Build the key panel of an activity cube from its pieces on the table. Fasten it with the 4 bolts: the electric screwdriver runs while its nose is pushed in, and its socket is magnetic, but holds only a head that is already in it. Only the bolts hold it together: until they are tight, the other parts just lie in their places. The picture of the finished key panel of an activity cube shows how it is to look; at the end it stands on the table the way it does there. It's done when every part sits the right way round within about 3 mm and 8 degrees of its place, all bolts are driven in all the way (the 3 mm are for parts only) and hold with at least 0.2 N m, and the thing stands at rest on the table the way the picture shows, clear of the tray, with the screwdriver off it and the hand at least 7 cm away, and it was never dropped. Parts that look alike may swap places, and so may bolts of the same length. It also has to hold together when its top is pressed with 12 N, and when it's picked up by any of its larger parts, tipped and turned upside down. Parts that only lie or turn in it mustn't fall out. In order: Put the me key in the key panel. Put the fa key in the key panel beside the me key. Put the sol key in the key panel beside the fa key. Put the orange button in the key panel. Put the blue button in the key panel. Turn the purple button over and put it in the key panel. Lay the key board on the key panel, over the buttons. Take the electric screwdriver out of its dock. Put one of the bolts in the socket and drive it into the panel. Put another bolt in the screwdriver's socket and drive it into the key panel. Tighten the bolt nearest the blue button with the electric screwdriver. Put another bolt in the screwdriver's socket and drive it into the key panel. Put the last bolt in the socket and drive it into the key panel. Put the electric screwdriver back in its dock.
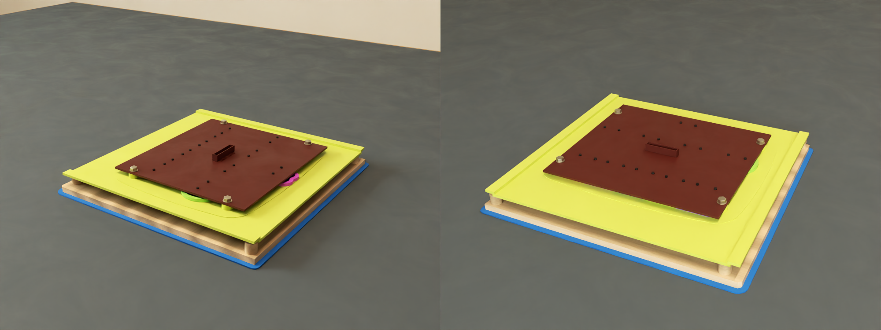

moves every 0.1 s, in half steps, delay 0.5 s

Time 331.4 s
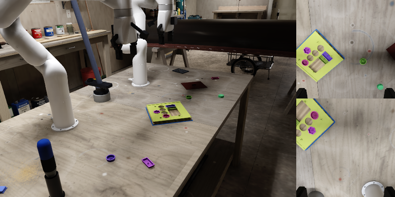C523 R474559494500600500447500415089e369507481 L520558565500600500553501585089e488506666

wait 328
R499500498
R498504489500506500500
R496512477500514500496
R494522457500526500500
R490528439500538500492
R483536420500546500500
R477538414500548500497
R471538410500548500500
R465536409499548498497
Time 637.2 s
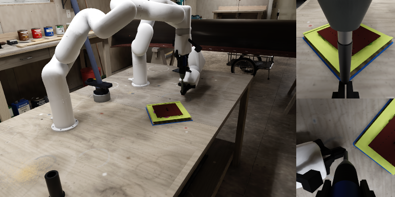C523 R541587558500600500433500426037e445524512 L543628561453545424415499553002e520512638

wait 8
R500500500500502500500
R500500500500512500500
R500500500500522500500
R500500500500528500500
R500500500500528500500
R500500500500528500500
R500500500500528500500
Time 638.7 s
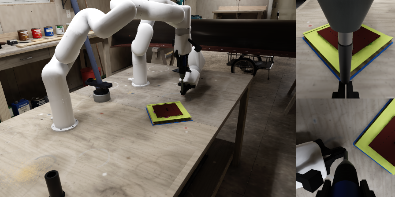C523 R541587558500600500432500427037e445524512 L543628561453545424415499553002e520512638

R500500500500528500500
R500498500500526500500
R500500500500516500500
hold
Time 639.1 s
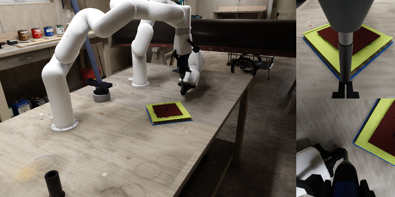C523 R541587558500600500419500442037e445524513 L543628561453545424415499553002e520512638

hold
hold
hold
hold
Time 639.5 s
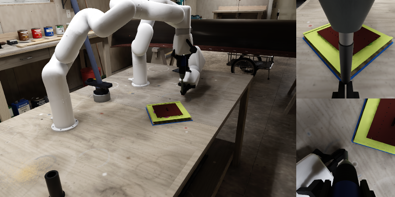C523 R541587558500600500409500459037e444523513 L543628561453545424415499553002e520512638

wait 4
R500498500500506500500
R502500499500518500500
R502500499500526500500
R500498500500528500500
R500498500500528500500
R501496502500528500500
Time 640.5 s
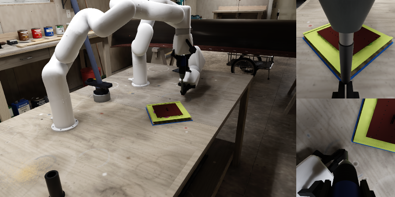C523 R541587558500600500408500461037e444523514 L543628561453545424415499553002e520512638

R501496502500528500500
R500496500502528499500
R500496500502520499500
R500496500500510500500
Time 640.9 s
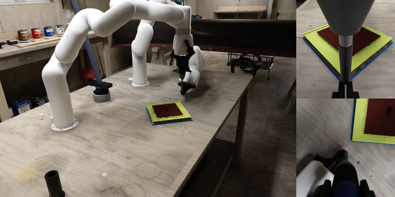C523 R541587558500600500402500480037e444523514 L543628561453545424415499553002e520512638

hold
hold
hold
hold
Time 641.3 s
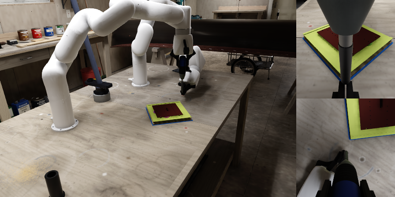C523 R541587558500600501400500498037e444523514 L543628561453545424415499553002e520512638

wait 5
L500502500500500500514
L500502500500500500506
hold
hold
hold
R500496500
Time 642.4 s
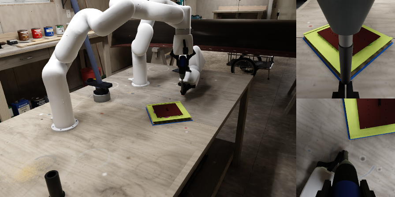C523 R541587558500600500400500500037e444523515 L543628561453545424415499553002e520512638

R500490500
R494484497500498500500
R483482491500496500500
R467486482500492500500
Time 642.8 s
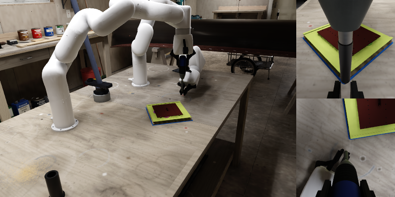C523 R541587558500600500400500500037e444523515 L543628561453545424415499553012e520513638

R452492473500486500500
R436500466500480500500 L500498500498500501500
R428504461501478502500 L501496502497500502500
R421510456501478502500 L502494503493500504500
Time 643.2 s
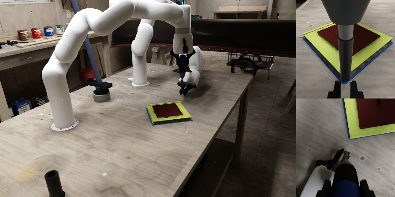C523 R540585558500600500400500498037e442522514 L543628561453545424415499553012e520513638

R421510456500478500500 L504492507490500506500
R422510458500476500500 L505490509486500508500
R426510457498478501500 L507488512484500509500
R437514463498482501500 L507488512483500510500
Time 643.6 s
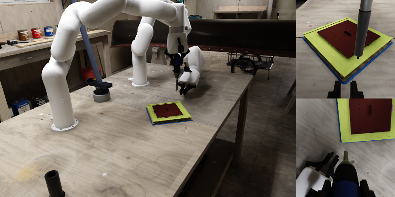C523 R529584552501600500401501487037e429511508 L543628561453544424415499553012e521513638

R450518474501486502500 L506488510483500510500
R468522484501490502500 L505488509484500509500
R485522490 L504490507487500510500
R495518499 L503494505491500508500
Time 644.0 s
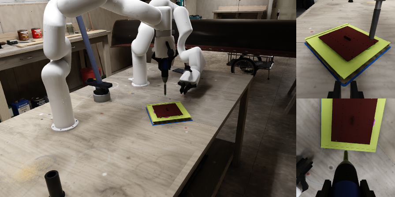C523 R513587543501600501405501470037e412503505 L544626563451536420415500553012e524515641

R497514499 L502496503493500504500
R500506500 L501498502
L501498502498500501500
R500498500
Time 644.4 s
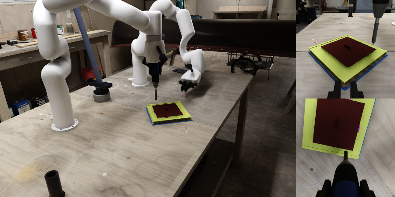C523 R503591538500600501408501461037e406502504 L545623565449523417415500553012e529519644

hold
hold
hold
hold
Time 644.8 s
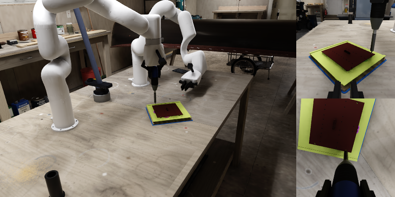C523 R503594537500600501408500461037e406502504 L546623566448518416415500552012e530520645

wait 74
R500500500
R500502500
R500504500
R500506500
R500506500
R500504500
R501502502
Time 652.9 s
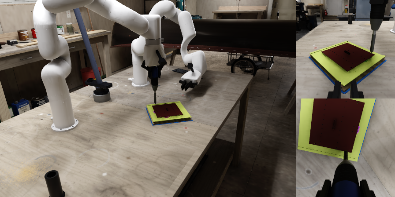C523 R503595537500600501408500461037e406502505 L546623566448518416415500552012e530520645

hold
R500500500
hold
hold
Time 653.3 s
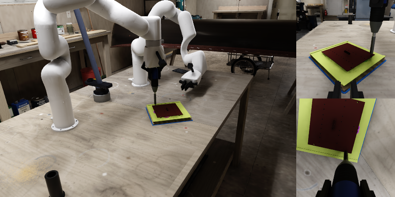C523 R503596537500600501408500461037e407502505 L546623566448518416415500552012e530520645

hold
hold
hold
hold
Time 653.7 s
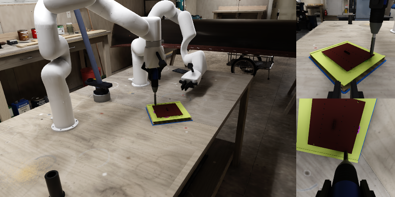C523 R503597537500600501408500461037e407502505 L546623566448518416415500552012e530520645

hold
R500498500
hold
R499500498
R499502498
R499502498
R500502500
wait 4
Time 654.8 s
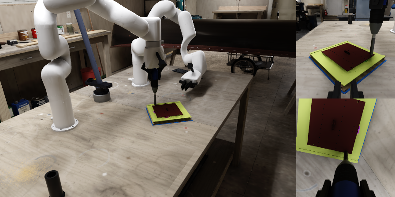C523 R503597537500600501408500461037e407502504 L546623566448518416415500552012e530520645

hold
hold
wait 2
R500500500 L493502495502500499500
R500502500 L480502489503500498500
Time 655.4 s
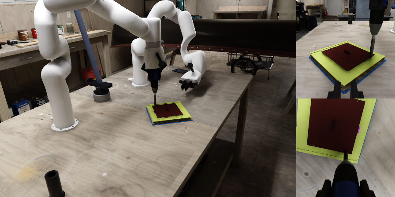C523 R503598537500600501408500461037e407502504 L546623566448518416415500553012e530520645

R500504500 L455504475507500496500
R499506498 L438506465512500493500
R499508498 L420508459514500492500
R499508498 L418508460515500489500
R500508500 L416508459515500489500
L415508457517500490500
L422512462516498491500
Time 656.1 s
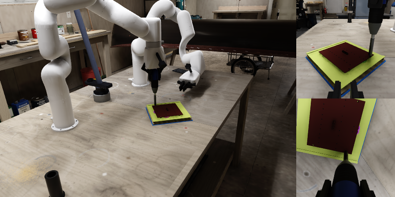C523 R503598537500600501408500461037e407502504 L539623562449522417415500552012e526516642

L434514467513498490500
L449520476510500494500
L470524485505500497500
L490524494
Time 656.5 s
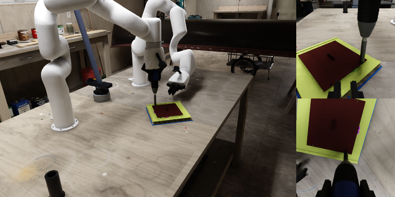C523 R503598537499600501408500461037e408502504 L522625553450534420415500553012e514509635

L495520496
L502514499
hold
hold
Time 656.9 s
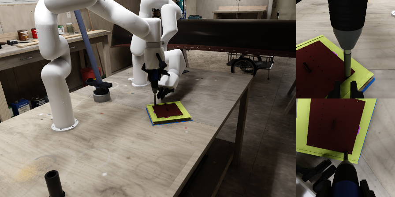C523 R503598537499600501408500461037e408502505 L509629547452543424415499553012e511508630

L500502500
hold
hold
hold
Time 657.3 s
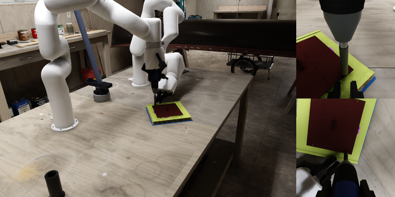C523 R503598537500600501408500461037e408502505 L508633546453544424415500553012e515510629

hold
hold
hold
hold
R499508498
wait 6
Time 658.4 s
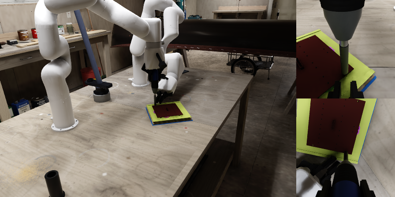C523 R503598537500600501408500461037e408502504 L508633546453544423415500552012e515510629

hold
hold
hold
hold
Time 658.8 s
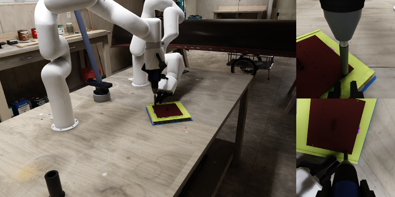C523 R503598537500600501408500461037e408502504 L508633546453544423415500552012e515510629

R499502498
R500498500
R500492500
R500482500
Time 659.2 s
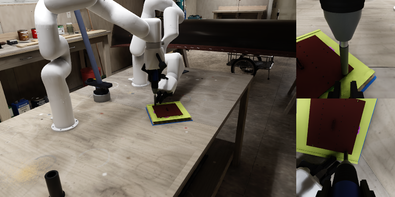C523 R503598537500600501408500461037e408502504 L508633546453544423415500552012e515510629

R500468500
R501458502
R500468500
R500480500
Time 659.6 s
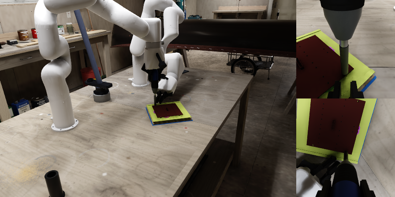C523 R503598537500600501408500461037e407502504 L508633546453544423415500552012e515510629

R502488499
hold
hold
hold
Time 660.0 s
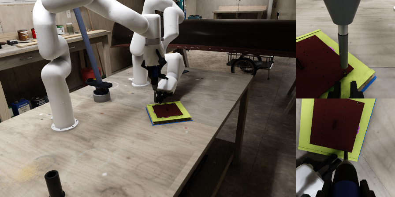C523 R503592537500600501408500461037e405502504 L508633546453544423415500552012e515510629

hold
hold
hold
hold
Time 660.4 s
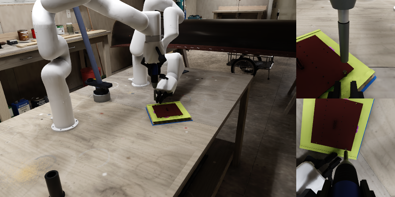C523 R503591537500600501408500461037e405502504 L508633546453544423415500552012e515510629

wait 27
R501496497500498500500 L500500500
R504492491500494500500 L500496500
R509488481500490500500 L501488502503500501500
R518482467500482500500 L503480505505496504500
R526476453500472500500 L507476512510492508500
R532470440500466500500 L511480526517486518500
R534470439500464500500 L518486536526480524500
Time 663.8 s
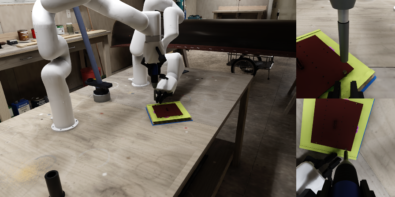C523 R503590536500600501409500459037e405502504 L508632546453544423415500552012e515510629

R532472444500466500500 L526494545534472534500
R527474452499472498500 L532496544537468536500
R519480468499480498500 L536498542538466538500
R511488480500488500500 L543498533537464536500
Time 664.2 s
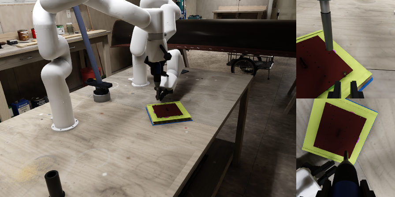C523 R508586527500600501418501443037e406502503 L509628549454546424412490547012e506506631

L548500530537464536500
L549500529536464534500
L554500533536460534500
L551500535534460534500
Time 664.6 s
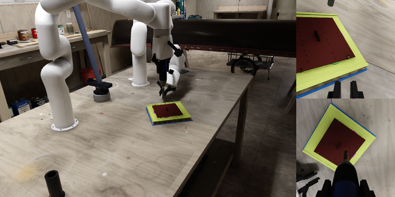C523 R514581517501600501432501427037e409502502 L516627558458555427411458520012e496503632

L555498539534456534500
L555498542534456534500
L557498550534456531500
L556498553533456529500
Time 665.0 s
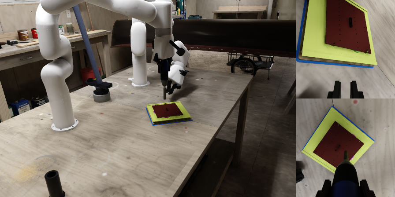C523 R514580516500600501433501426037e409503502 L526627565462563432425436482012e494502633

L556498560532454530500
L555500565531452528500
L555500570530452527500
L552500574530450527500
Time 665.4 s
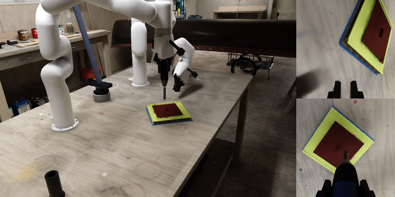C523 R514580516500600501433501426037e409503502 L538627575467571437454430445012e494502635

L550498577527450526500
L543500581526450524500
L542500591528446523500
L535500591525446523500
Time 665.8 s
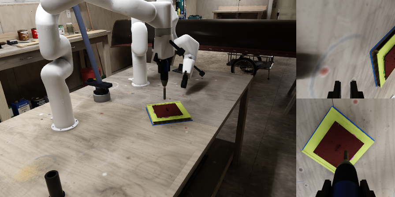C523 R514580516500600501433501426037e409503502 L550626588473578443493440421012e495502637

L531498593524446521500
L524498593524446521500
L518498594524444521500
L514498591522444517500
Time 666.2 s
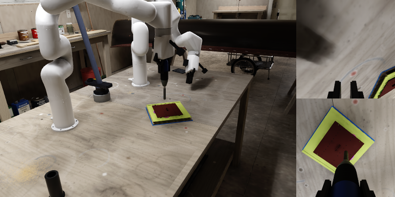C523 R514581516500600501433501426037e409503502 L560626606478584450535459416012e496502639

L509498590521444516500
L504498586521444516500
L499498586521442516500
L496498581520440514500
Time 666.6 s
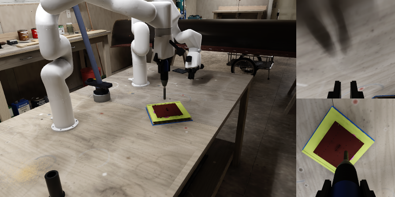C523 R514581516500600501433501426037e409503502 L565626626484589457572480433012e495502642

L493498578516438511500
L489498572515440510500
L486500571515440510500
L486500564515440510500
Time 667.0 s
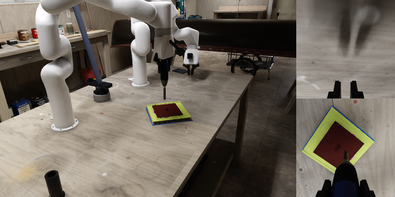C523 R514581516500600501433501426037e409503502 L567625645490593465595498468012e493502643

L482498564514438508500
L481498555513438506500
L483498554512438505500
L485498553511438503500
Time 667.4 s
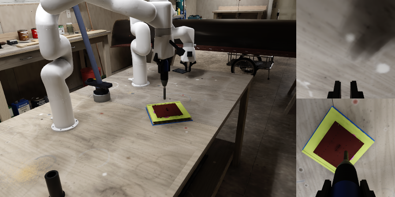C523 R514581516500600501433501426037e409503502 L565625661497596472599507512012e490501644

L491500552510440501500
L499498554509438499500
L507498556506436499500
L515498558506436499500
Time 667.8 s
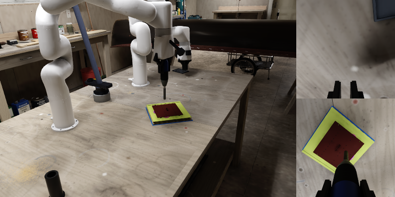C523 R514581516500600501433501426037e409503502 L561625674503598481582509557012e486501644

L520498562505436497500
L519500561504440495500
L519500561505440493500
L520502551503448494500
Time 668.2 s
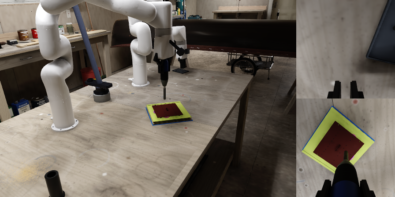C523 R514580516500600501433501426037e409503502 L560624686509599489548505588012e486501644

L517506541502460496500
L512508528502472496500
L506510515502486499500
L503506505502496499500
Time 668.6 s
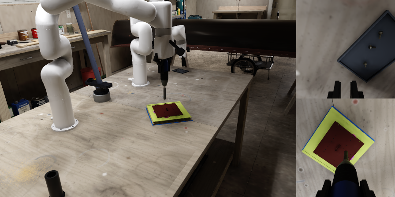C523 R514580516500600501433501426037e409503502 L564624699515599498503501600012e490502648

hold
hold
L500500500500500500500
hold
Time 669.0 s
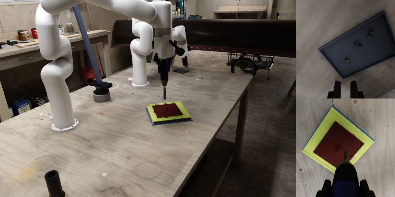C523 R514580516500600501433501426037e409503502 L567626705517598503481500598012e494503651

hold
hold
hold
hold
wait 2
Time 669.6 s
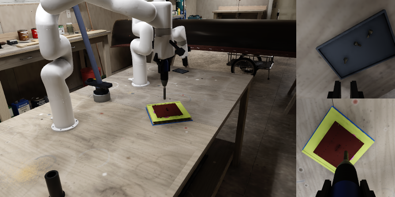C523 R514581516500600501433501426037e409503502 L567626706518598503481500598012e494503651

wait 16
L500504500
L500512500
L499524498500502500503
L499534498500504500503
L499540498500504500503
L500536500500502500503
L500528500500502500495
L500518500
L500510500
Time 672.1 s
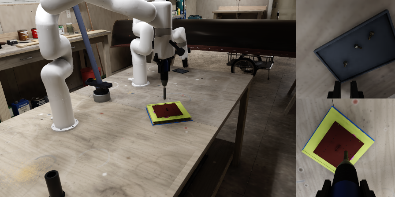C523 R514580516500600501433501426037e409503502 L567631705517598503483500598013e498504653

L500506500
hold
hold
hold
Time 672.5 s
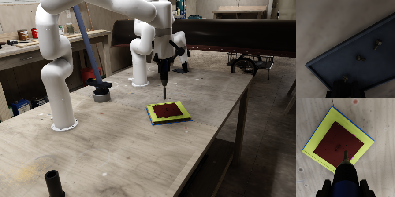C523 R514580516500600501433501426037e409503502 L567637705517598503484500599014e502506656

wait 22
L500500500
hold
hold
hold
hold
hold
hold
hold
hold
hold
hold
hold
L500500500500500500495
L500500500500500500495
L500500500500500500495
L500500500500500500495
hold
hold
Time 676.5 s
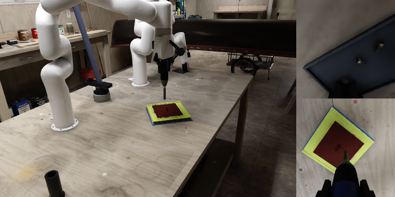C523 R514581516500600501433501426037e409503502 L567637706517598503484500599010e503506656

hold
hold
hold
hold
